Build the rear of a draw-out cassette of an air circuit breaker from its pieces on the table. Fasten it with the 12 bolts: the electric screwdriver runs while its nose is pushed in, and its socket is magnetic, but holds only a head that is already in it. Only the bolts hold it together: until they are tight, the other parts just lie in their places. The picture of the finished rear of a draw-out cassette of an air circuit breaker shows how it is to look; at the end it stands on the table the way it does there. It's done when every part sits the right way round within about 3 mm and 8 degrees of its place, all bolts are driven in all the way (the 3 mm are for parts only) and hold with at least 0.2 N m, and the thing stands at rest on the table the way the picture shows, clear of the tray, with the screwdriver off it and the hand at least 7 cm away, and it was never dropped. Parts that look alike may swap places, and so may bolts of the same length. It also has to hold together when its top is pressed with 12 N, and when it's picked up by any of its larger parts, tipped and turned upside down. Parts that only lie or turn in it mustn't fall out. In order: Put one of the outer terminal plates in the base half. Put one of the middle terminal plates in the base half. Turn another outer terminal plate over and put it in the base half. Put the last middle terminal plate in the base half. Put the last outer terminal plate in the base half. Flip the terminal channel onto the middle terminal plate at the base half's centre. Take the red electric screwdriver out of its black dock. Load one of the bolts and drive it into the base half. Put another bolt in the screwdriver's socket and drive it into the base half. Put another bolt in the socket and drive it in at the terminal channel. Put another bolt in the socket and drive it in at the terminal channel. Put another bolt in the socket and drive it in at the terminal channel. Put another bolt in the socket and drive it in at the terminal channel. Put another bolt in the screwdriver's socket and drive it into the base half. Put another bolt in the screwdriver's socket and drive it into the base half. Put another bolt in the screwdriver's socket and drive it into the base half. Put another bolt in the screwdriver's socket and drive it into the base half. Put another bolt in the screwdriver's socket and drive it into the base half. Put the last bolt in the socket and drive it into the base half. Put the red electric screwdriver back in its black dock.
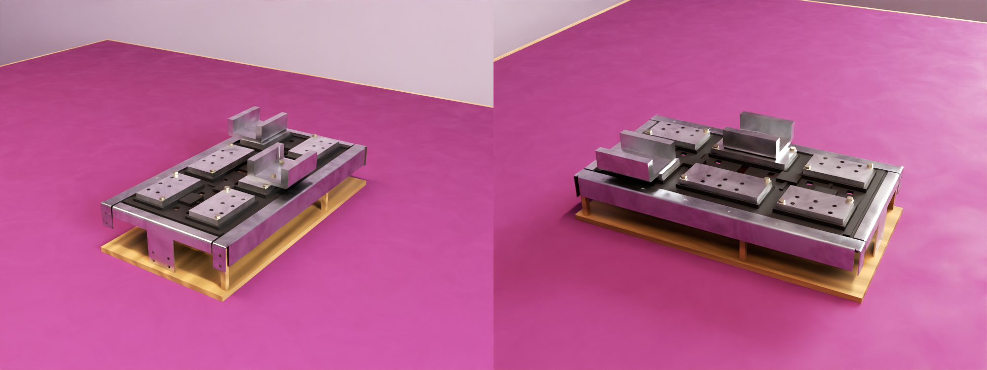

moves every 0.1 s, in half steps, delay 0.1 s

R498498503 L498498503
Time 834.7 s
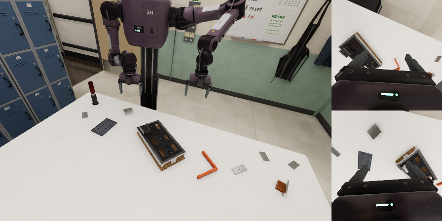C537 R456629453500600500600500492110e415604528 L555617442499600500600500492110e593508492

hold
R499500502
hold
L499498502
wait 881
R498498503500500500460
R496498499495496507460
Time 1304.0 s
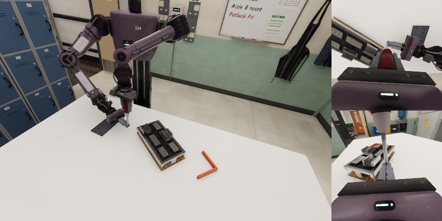C537 R457664416581517444443500418002e358595482 L457633416500600500412500548033e518530445

L500498500500444500500
L500498500497438501500
L503498499497434501500
L504498501499432502500
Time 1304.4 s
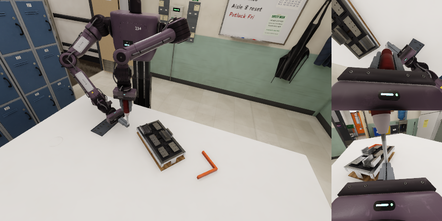C537 R457664416581516444443500418001e358595482 L457634416500600500400500500033e519533444

L503498502499428502500
L502498504498428499500e499516497
L501498503498432499500
L502498501500438500500e494498498
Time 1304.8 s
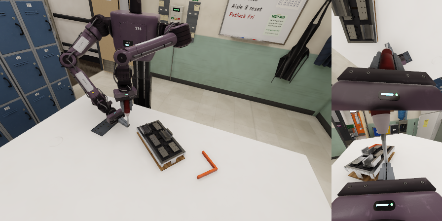C537 R457664416581516444443501418001e358596482 L457634416500600500414500448033e521537443

L502498501500446500500
L502498501498456499500e494502498
L502500504498474499500
L502498501498488499500
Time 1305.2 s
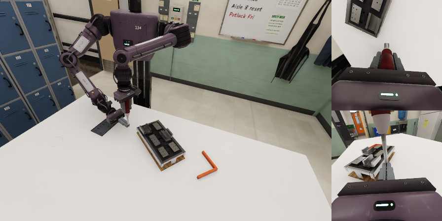C537 R457664417581516444443501418002e359595483 L457634416500600501443501418033e521537443

hold
hold
hold
hold
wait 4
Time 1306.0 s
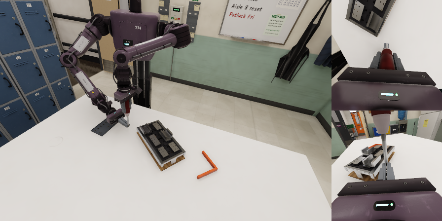C537 R457664416581516444443501418002e359595483 L457634416500600500448501415033e520538443

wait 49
R501498503499500502514
R501498503499500502507
R501498503500500500500
hold
hold
hold
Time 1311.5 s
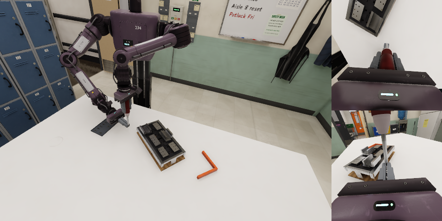C537 R457664416581517444443500418002e359595482 L457634416500600500448501415033e520538443

hold
hold
R493498507
R480496515
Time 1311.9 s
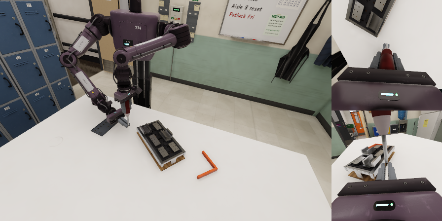C537 R457664416581517444443500418007e359595482 L457634416501600500448500415033e520538443

R468496522511502498503 L506492502499502502500
R461500525531506494500 L516482499500506500500
R462506520549512492500e458468508 L531480490500514500500
R468512515562516491500 L551490482500524500500e530486509
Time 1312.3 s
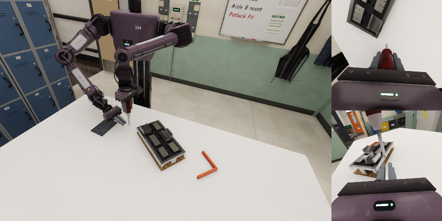C537 R449664421580524444440515421011e352591485 L459632415501600500444500417033e522537443

R470516511569520491500 L569500474502534501500
R470516511569524491500 L580502468500538500500
R469518513568530493500 L587504465500540500500
R468516512567534495500 L587500465499542502500
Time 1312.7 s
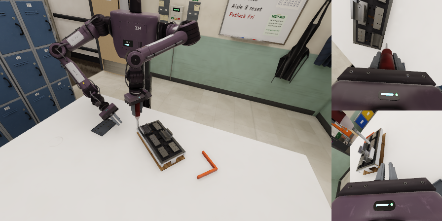C537 R442668423573546449432554451010e345584488 L475633409501600500425501434033e531534446

R468514512564536495500 L586500467499542502500e533488515
R468514512561538496500 L589500466498542499500
R465514512560542497500 L584500465498542499500
R465514512559546499500e500486490 L577504468498538499500e524514507
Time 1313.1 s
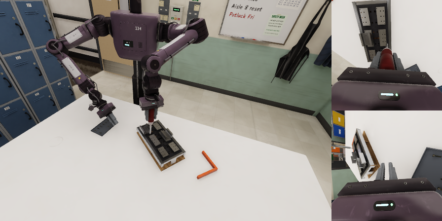C537 R435671426561567457428569504010e341581490 L494633400500600500407500462033e540532450

R467514513557550502500 L565512476500532500500
R468514512554552503500 L545520484500522500500e510528500
R465514512550554505500 L526522491498512499500
R462512513546558507500 L510518500
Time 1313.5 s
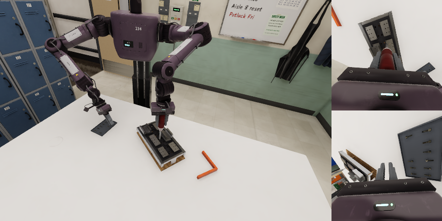C537 R427675428545583468440555558010e341579488 L507638395500600500402500482033e545535451

R464512514543560508500 L501510503500502500500
R465514515542562509500e524504473
R465512515540562513500
R465510512535564516500
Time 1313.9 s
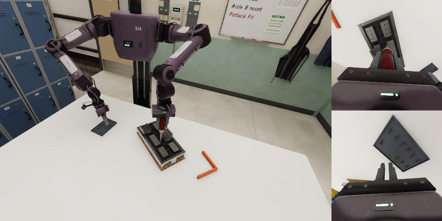C537 R419678431527594481473527593010e343579485 L507640394500600500401500484033e545537451

R465512515532564517500
R467510513526560518500
R469508513519554518500
R478506511514544515500
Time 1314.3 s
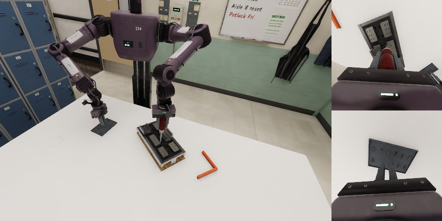C537 R411680433509599494518505598010e349582480 L507640394500600500401500484033e545537451

R484504509511532512500
R488502507507520507500
R492500504504512505500
hold
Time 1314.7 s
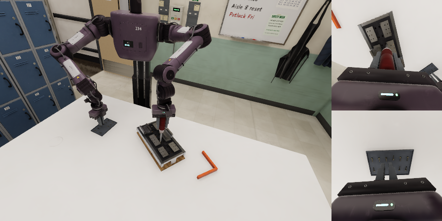C537 R407681435500600500539500592010e353584478 L507640394500600500401500484033e545537451

hold
hold
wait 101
R501500503
R502512501500502500500 L499500502
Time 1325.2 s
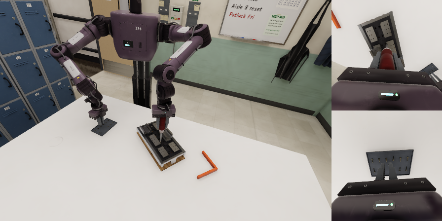C537 R407681435499600500540500592010e353584477 L507640394500600500401500484033e545537451

R500522500 L500504500
R499524502498502499500 L500504500
R499520502498502499500 L499504502
R498514503 L498502503
